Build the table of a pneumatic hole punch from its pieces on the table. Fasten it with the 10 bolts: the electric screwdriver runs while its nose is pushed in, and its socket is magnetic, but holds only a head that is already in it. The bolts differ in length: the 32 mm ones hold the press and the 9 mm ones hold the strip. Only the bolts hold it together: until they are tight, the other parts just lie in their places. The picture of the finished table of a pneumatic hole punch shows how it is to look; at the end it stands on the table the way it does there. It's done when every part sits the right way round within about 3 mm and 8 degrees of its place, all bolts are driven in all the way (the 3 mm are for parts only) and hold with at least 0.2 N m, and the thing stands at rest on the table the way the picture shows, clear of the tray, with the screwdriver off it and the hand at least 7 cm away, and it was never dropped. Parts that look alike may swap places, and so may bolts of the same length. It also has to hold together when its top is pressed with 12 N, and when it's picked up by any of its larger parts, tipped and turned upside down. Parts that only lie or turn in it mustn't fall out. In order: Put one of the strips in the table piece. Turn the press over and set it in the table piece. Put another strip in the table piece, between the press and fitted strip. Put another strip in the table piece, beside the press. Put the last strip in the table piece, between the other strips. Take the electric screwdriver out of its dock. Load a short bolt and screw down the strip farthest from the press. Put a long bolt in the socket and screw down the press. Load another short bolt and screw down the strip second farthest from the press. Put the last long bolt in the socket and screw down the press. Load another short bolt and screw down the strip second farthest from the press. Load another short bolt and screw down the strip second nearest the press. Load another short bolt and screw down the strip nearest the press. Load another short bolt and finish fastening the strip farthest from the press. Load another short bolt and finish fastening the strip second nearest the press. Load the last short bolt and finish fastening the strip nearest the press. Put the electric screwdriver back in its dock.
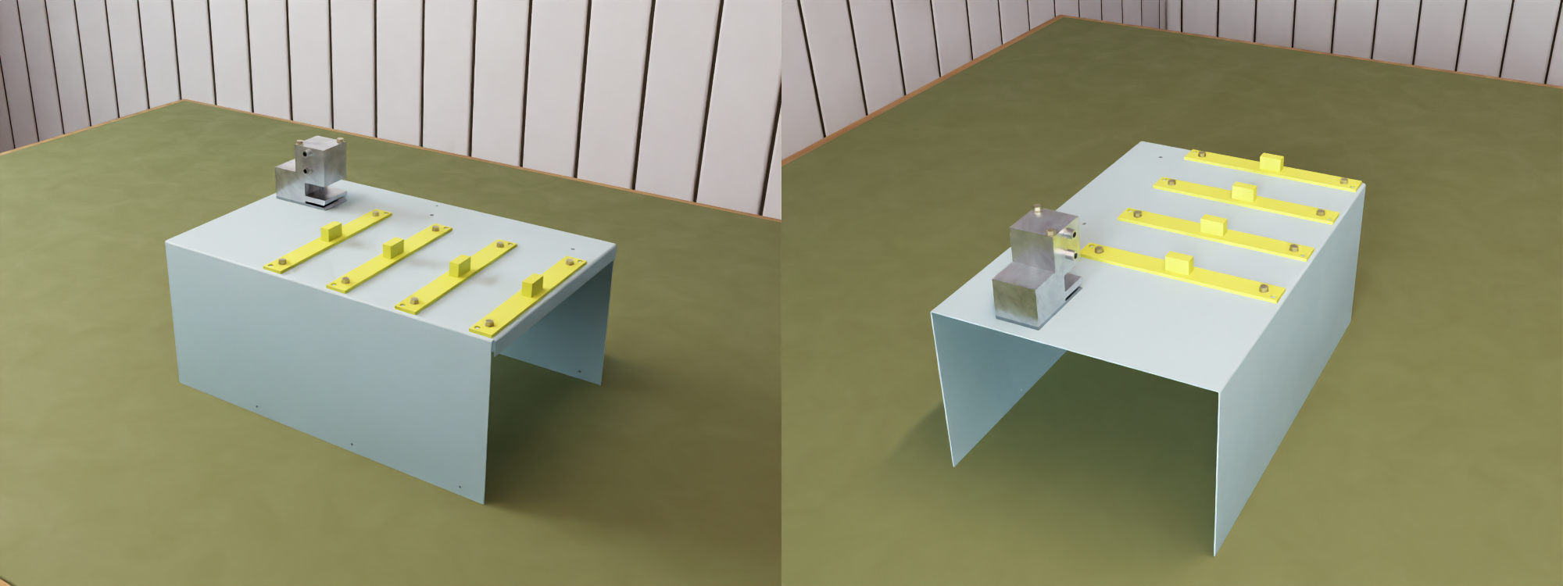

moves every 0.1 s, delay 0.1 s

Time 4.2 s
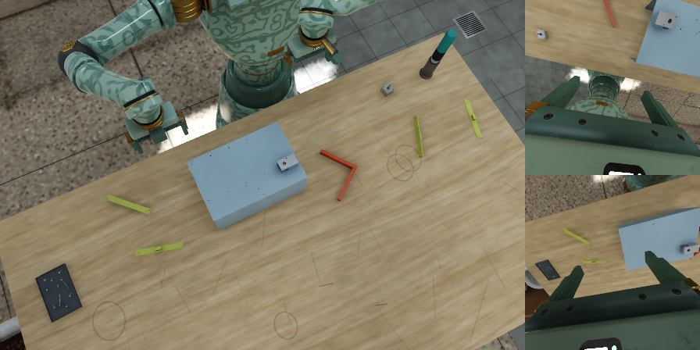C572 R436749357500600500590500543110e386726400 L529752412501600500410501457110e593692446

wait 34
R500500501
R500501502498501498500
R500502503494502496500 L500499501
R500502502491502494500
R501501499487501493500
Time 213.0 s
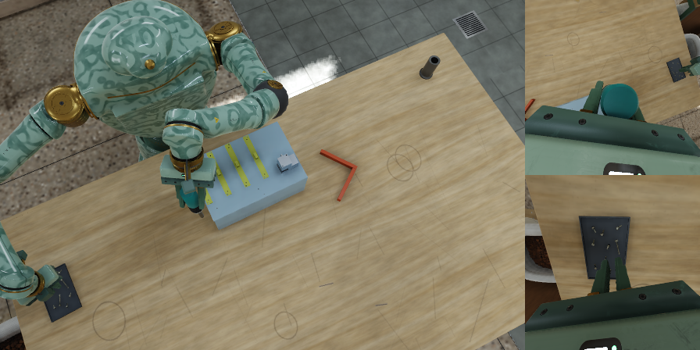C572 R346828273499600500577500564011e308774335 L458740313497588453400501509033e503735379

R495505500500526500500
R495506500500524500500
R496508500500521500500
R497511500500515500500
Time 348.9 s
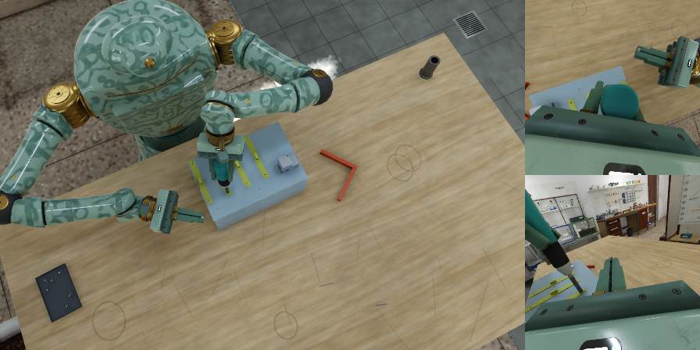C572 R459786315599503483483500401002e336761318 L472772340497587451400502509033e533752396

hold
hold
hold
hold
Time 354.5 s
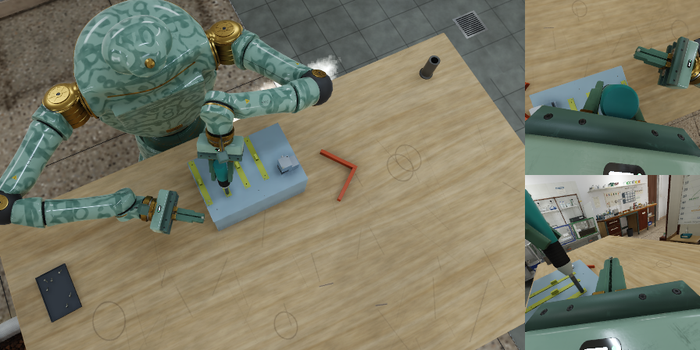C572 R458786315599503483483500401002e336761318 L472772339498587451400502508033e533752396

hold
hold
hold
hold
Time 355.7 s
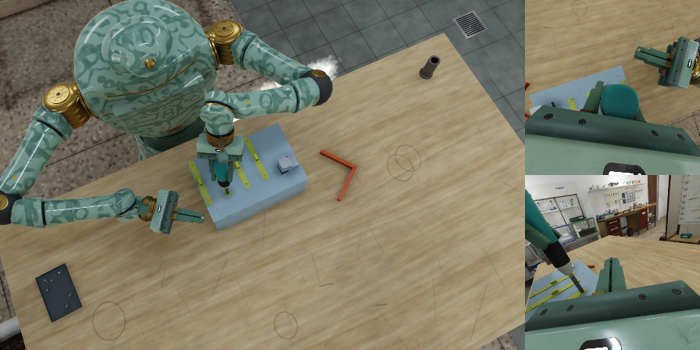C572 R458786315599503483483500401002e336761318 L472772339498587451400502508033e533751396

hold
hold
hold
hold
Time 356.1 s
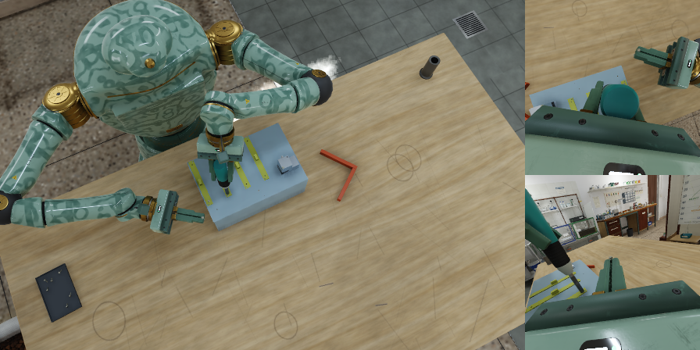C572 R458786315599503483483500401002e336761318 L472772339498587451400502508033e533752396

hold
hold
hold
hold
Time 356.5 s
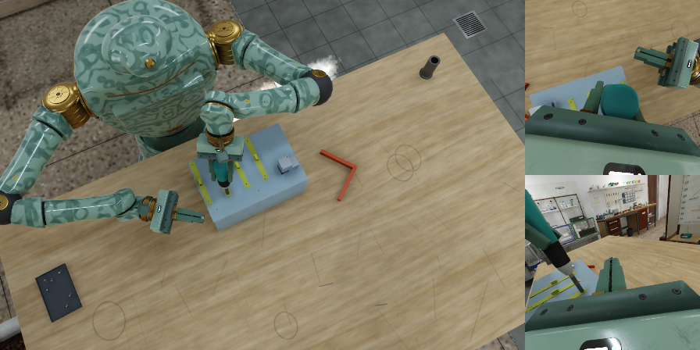C572 R458786315599503483483500401002e336761318 L472772339498587450400502508033e533752396

hold
hold
hold
hold
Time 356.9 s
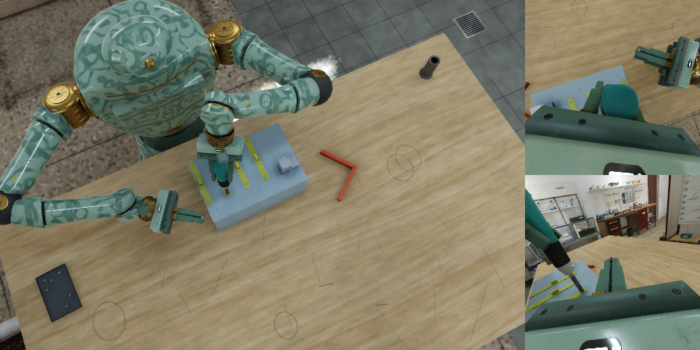C572 R458786315599503483483500401002e336761318 L472772339498587452400502508033e533751396

hold
hold
hold
hold
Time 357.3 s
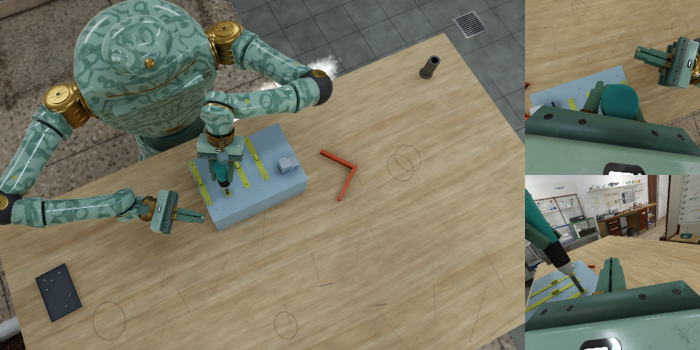C572 R458786315599503483483500401002e336761318 L472772339498587451400502509033e533752396

L499504500
L499503500
hold
hold
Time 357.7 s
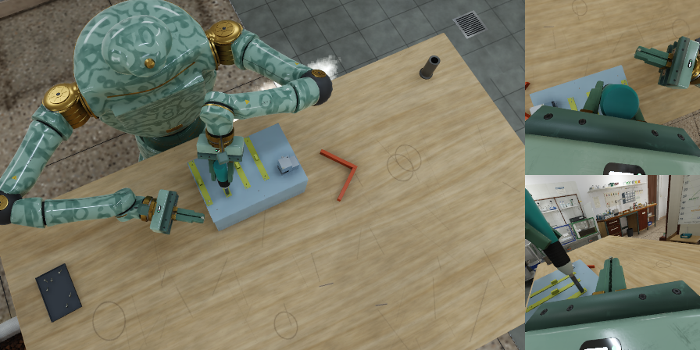C572 R458786315599503483483500401002e336761318 L472772339498587451400502508033e533751396

hold
L498503500
hold
hold
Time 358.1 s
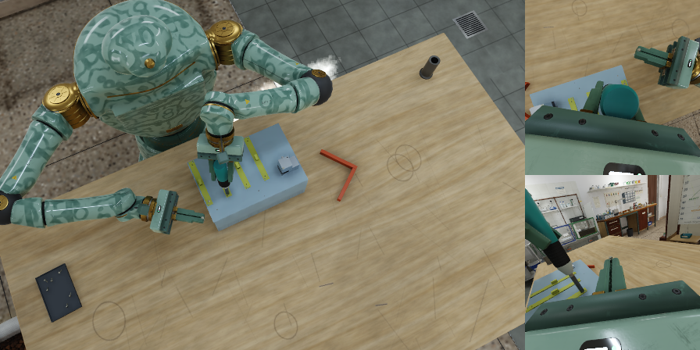C572 R458786315599503483483500401002e336761318 L472772339498587451400502508033e533751396

hold
hold
hold
hold
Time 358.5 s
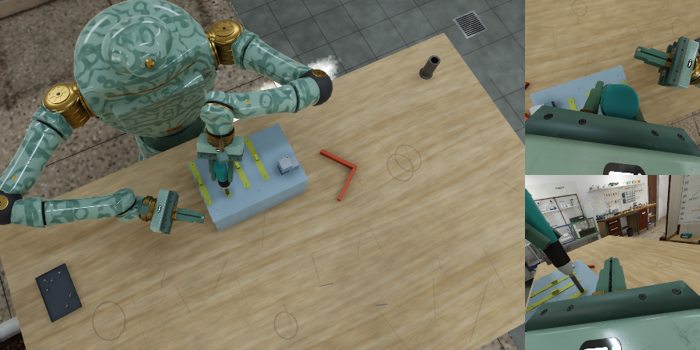C572 R459786315599503483483500401002e336761318 L472772339498587451400502508033e533751396

L498504500
hold
L499503500
hold
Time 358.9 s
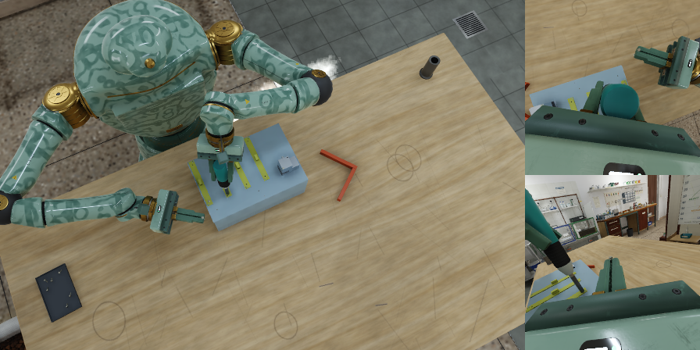C572 R459786315599503483483500401002e336761318 L472772339497587451400502509032e533752396

L498503500
hold
hold
hold
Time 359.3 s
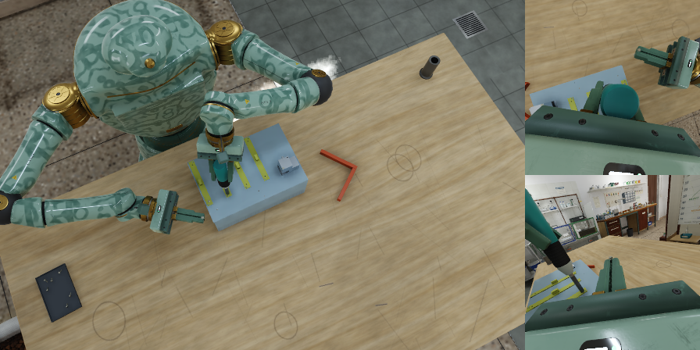C572 R459786315599503483483500401002e336761318 L472772339497587451400502508033e533751396

hold
hold
hold
hold
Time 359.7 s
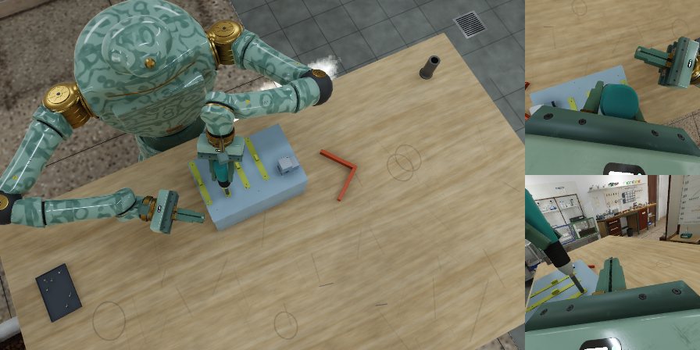C572 R459786315599503483483500401002e336761318 L472772339497587451400502508033e533751396

hold
hold
hold
hold
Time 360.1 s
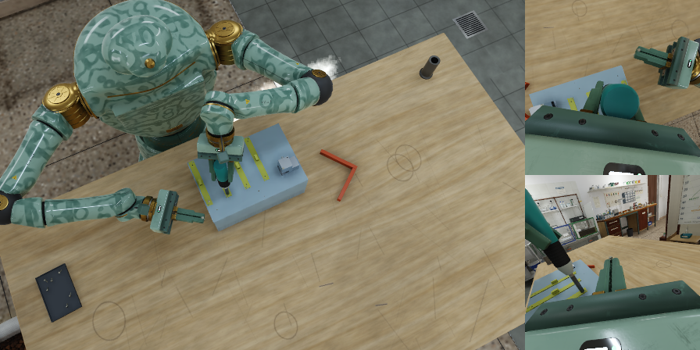C572 R459786315599503483483500401002e336761318 L472772339497587451400502508033e533752396

hold
hold
hold
hold
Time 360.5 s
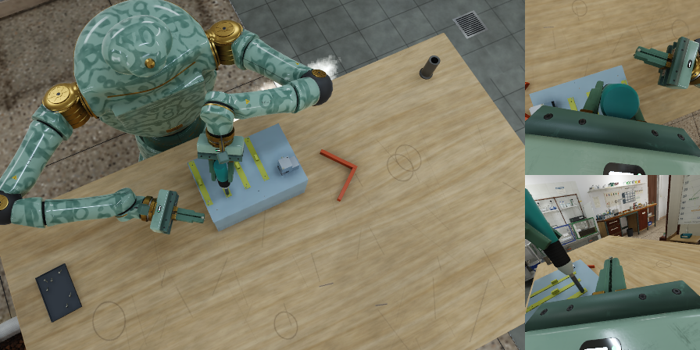C572 R459786315599503483483500401002e336761318 L472772339497587451400502508033e533752396

hold
hold
L499502500
L499501499
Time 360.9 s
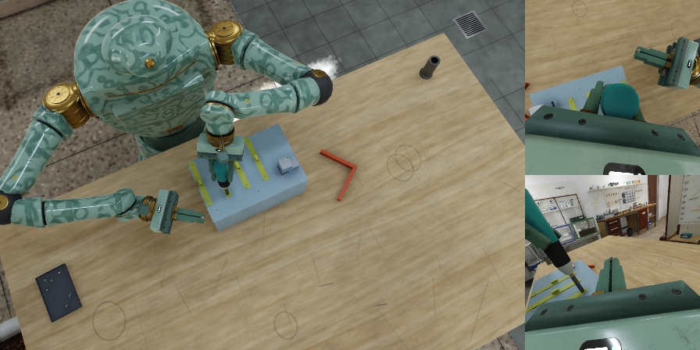C572 R459786315599503483483500401002e336761318 L472772339497587451400502509033e533752396

L499499499
L499498499
L499499499
hold
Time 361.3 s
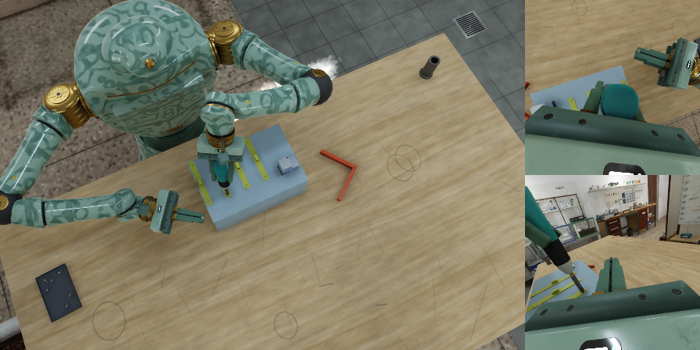C572 R459786315599503483483500401002e336761318 L472771339497588452400501508033e533751396

hold
hold
hold
hold
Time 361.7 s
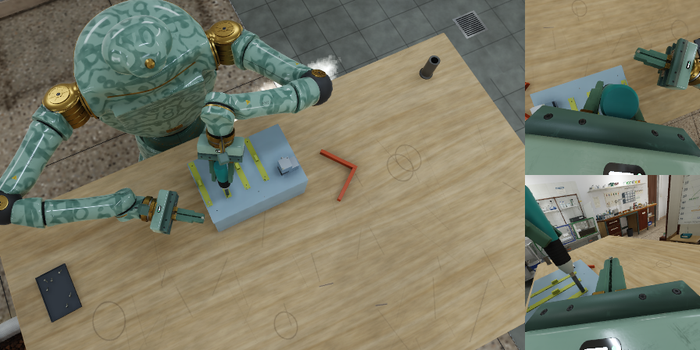C572 R458786315599503483483500401002e336761318 L472771339497587452400501509033e533751396

hold
hold
hold
hold
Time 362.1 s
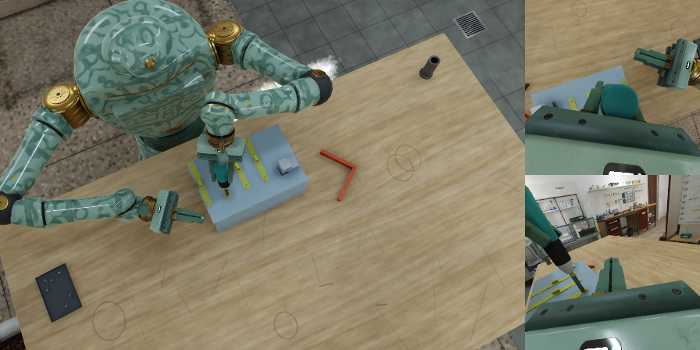C572 R459786315599503483483500401002e336761318 L472771339497587451400501509033e533751396

hold
hold
hold
hold
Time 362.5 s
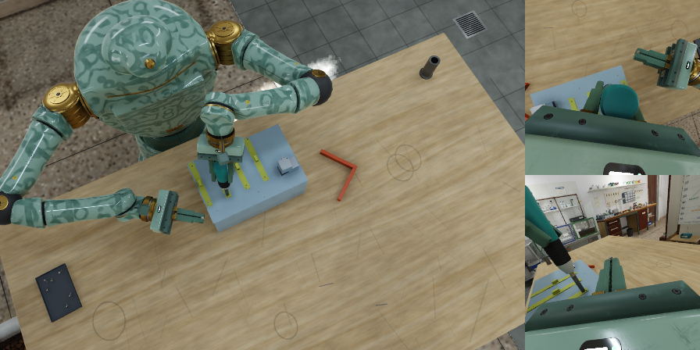C572 R458786315599503483483500401002e336761318 L472771338497587451400501508033e533751396

hold
hold
hold
hold
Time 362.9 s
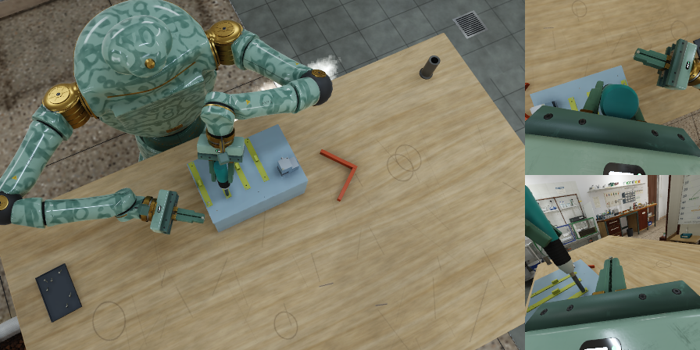C572 R458786315599503483483501401002e336761318 L472771338497587451400501509033e533751396

hold
hold
hold
hold
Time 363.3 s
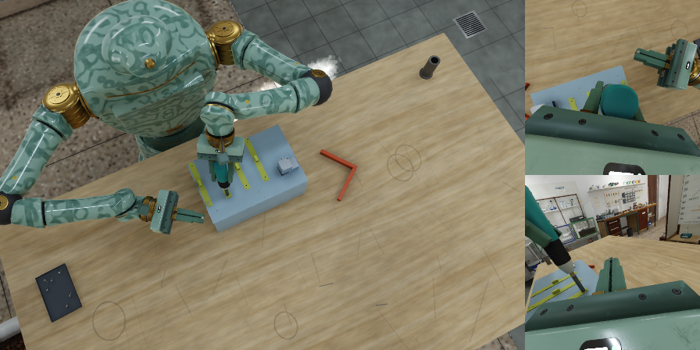C572 R458786315599503483483501401002e336761318 L472771338497587451400502509033e533751396

hold
hold
hold
hold
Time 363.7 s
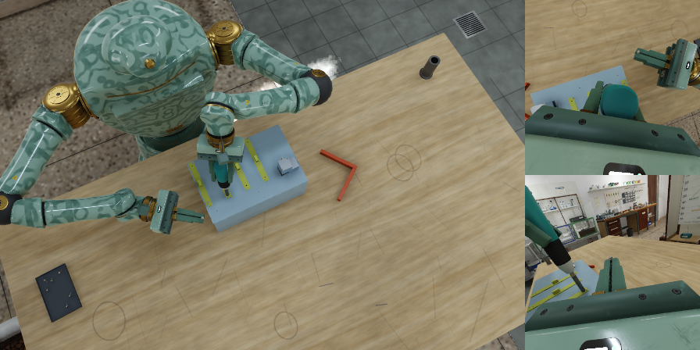C572 R458786315599503483483500401002e336761318 L472771338497587452400502508033e533751396

hold
hold
hold
hold
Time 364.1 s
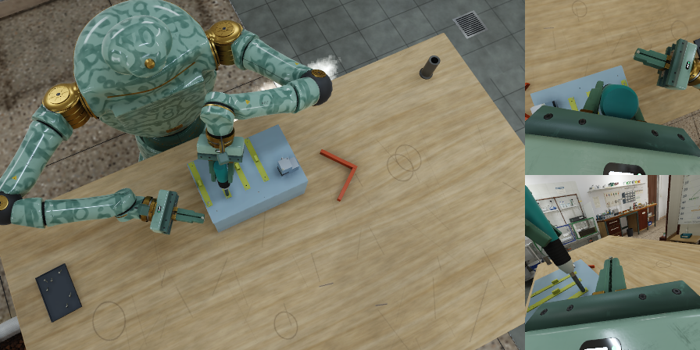C572 R458786315599503483483501401002e336761318 L472771338497587451400502508033e533751396

L499500501
hold
hold
hold
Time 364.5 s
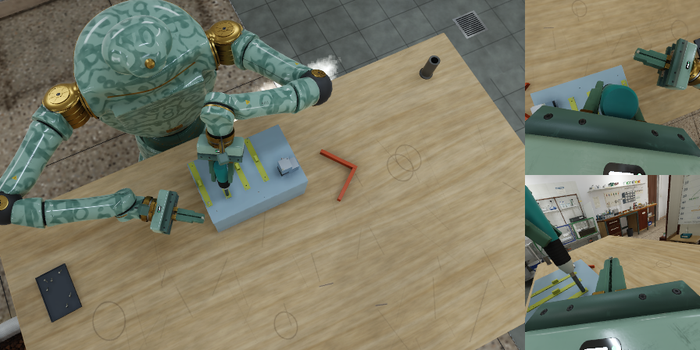C572 R458786315599503483483501401002e336761318 L472771338497588452400502508033e533751396

hold
hold
hold
hold
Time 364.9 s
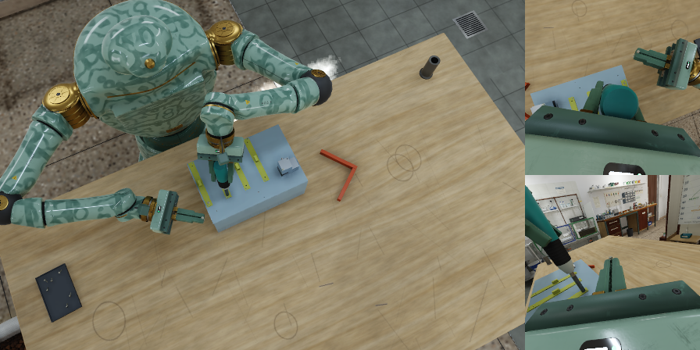C572 R458786315599503483483500401002e336761318 L472771338497587452400502508033e533751396

hold
hold
hold
L499501501
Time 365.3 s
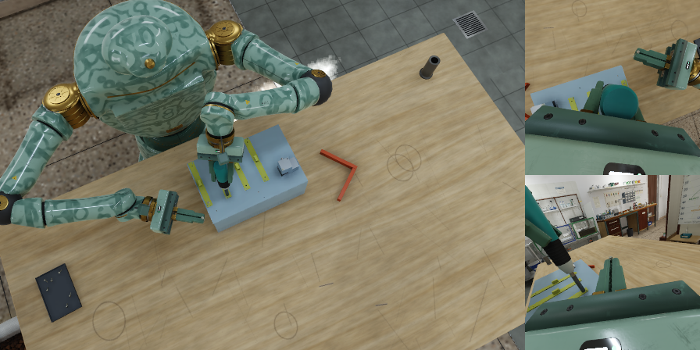C572 R458786315599503483483501401002e336761318 L472771338497587451400502509033e533751396

L499500501
hold
hold
hold
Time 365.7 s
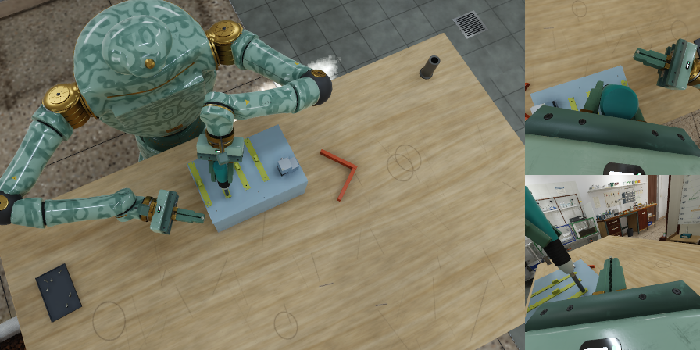C572 R458786315599503483483501401002e336761318 L472771338497587451400502509033e533751396

hold
hold
hold
hold
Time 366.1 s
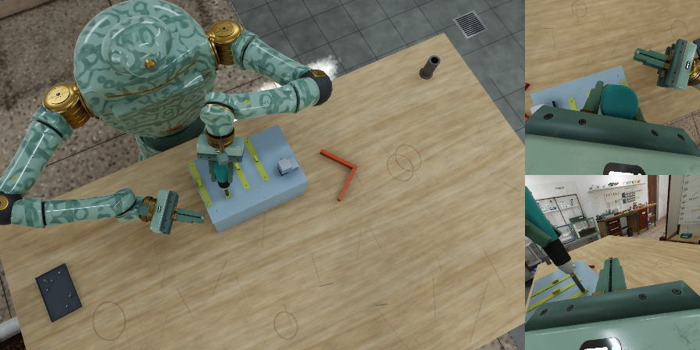C572 R458786315599503483483501401002e336761318 L472771338497587451400502509033e533751396

hold
hold
hold
hold
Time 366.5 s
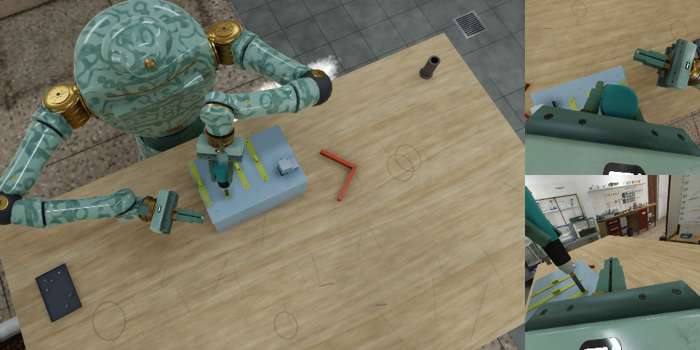C572 R458786315599503483483500401002e336761318 L472771338497587451400502509033e533751396

hold
hold
hold
hold
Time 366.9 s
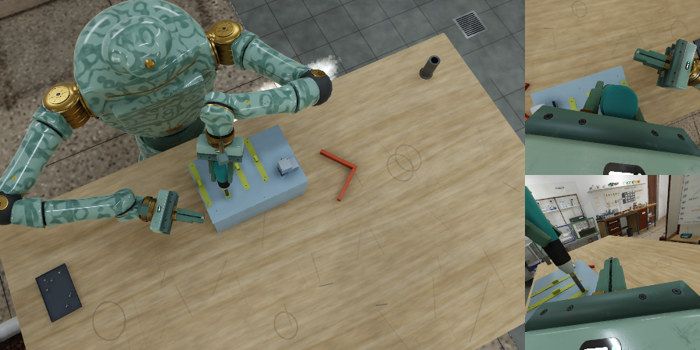C572 R458786315599503483483501401002e336761318 L472771338497587451400502508033e533751396

L499501501
L500500501
L500501501
R500499501 L499500502
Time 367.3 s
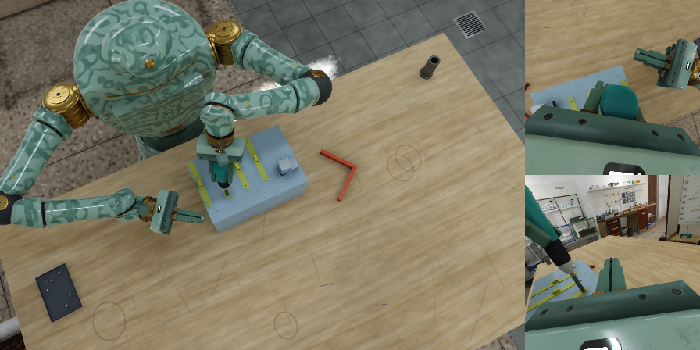C572 R458786315599503483483501401002e336761318 L472771338497588452400501509033e533751396

L499499501
hold
hold
hold
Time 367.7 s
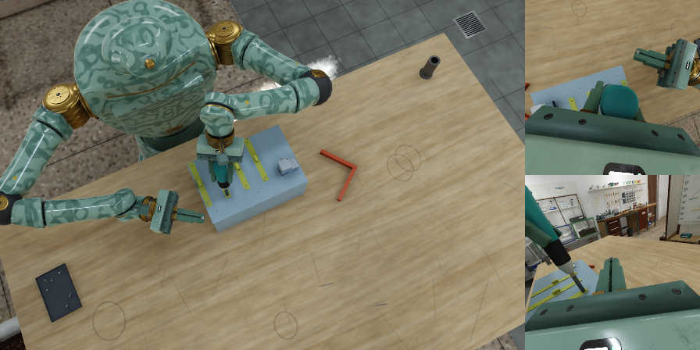C572 R459786315599503483483501401002e336761318 L472771338497587451400502509033e533751396

hold
hold
hold
hold
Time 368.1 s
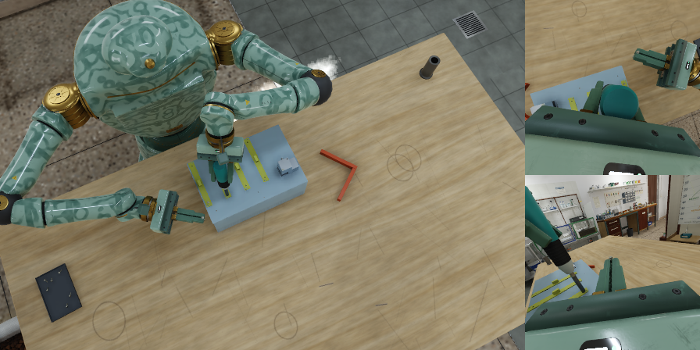C572 R459786315599503483483501401002e336761318 L472771338497587452400501508033e533751396

hold
hold
hold
hold
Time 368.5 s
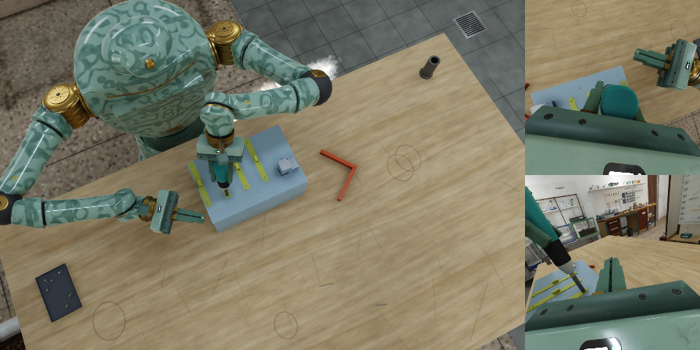C572 R459786315599503483483501401002e336761318 L472771338497587451400501509033e533751396

hold
hold
hold
hold
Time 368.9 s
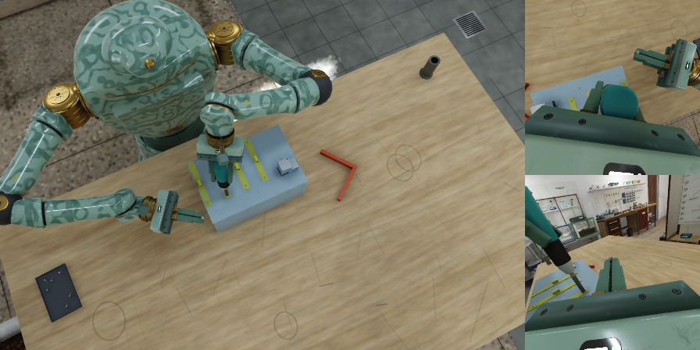C572 R459786315599503483483501401002e336761318 L472771338497587451400501509033e533751396

hold
hold
hold
hold
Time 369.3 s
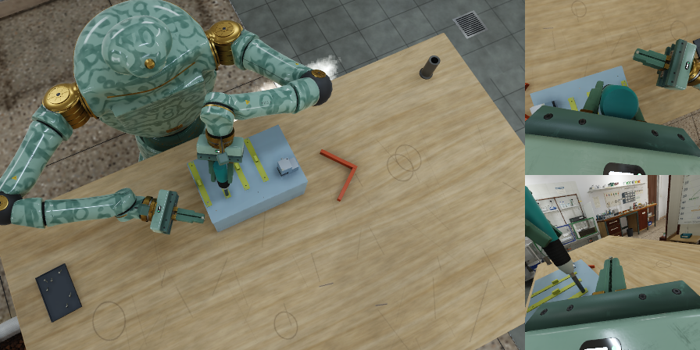C572 R458786315599503483483501401002e336761318 L472771338497587451400501509033e533751396

hold
hold
hold
L500500501503500500500
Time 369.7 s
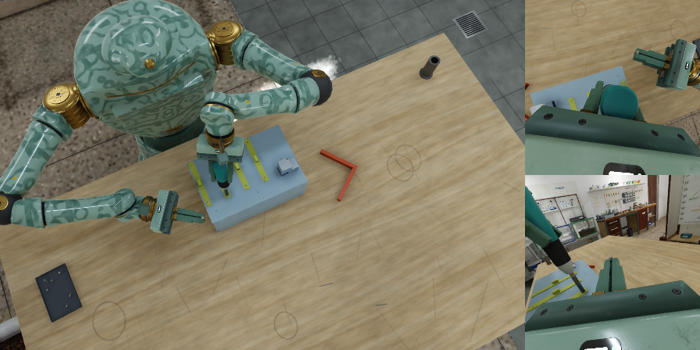C572 R459786315599503483483501401002e336761318 L472771338497587451400501509033e533751396

hold
hold
hold
hold
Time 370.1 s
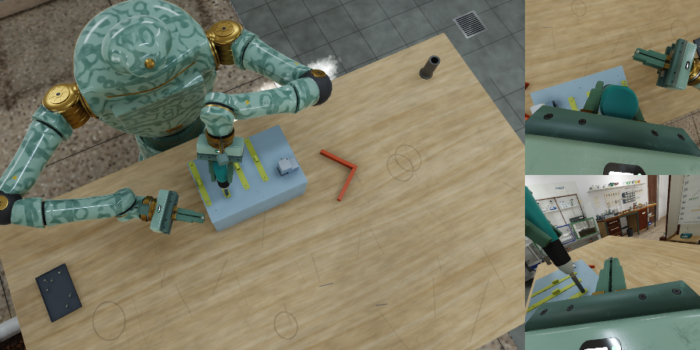C572 R458786315599503483483501401002e336761318 L472771338497588452400501509033e533751396

hold
L500501501501500500500
L500500501
hold
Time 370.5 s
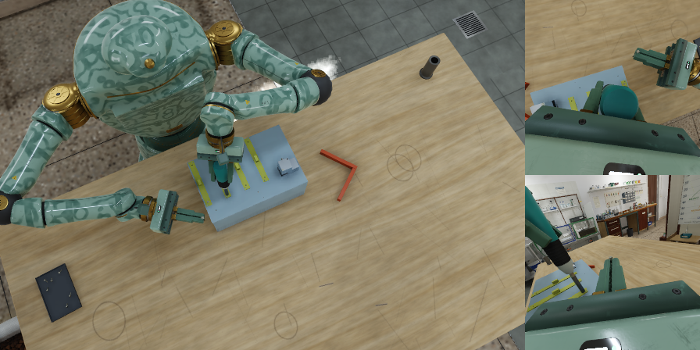C572 R459786315599503483483500401002e336761318 L472771339497587451400501509033e533751396

hold
hold
hold
hold
